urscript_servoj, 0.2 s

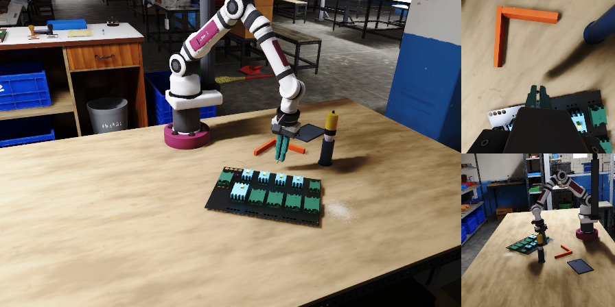R joints -29 42 101 -5 53 -114, 323 210 49, -17 3 -99, 84 54 -12, 6. Camera 1222 -380 621, -80 37 -47, 41 91 2
servoj([-0.5069, 0.7327, 1.7587, -0.0882, 0.9198, -1.9860])
rq_move(236)

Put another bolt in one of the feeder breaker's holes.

servoj([-0.3968, 0.7637, 1.7303, 0.2527, 0.9083, -2.2434])
rq_move(255)
